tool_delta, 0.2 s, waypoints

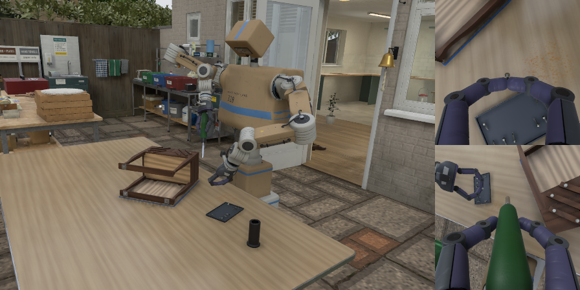R -50 368 1526, -1 83 -55, -70 39 59, 23, tips 0 -19 145, 0 20 146. L 16 559 1321, -36 79 50, 87 9 48, 0, tips 0 7 129, 0 -6 130. Base. Camera 654, 1 28 96, 100 -4 0

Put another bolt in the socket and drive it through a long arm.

R497489520511503484485t500528486i500460477 L507496498502507507500t500490494i500518486 B500500500
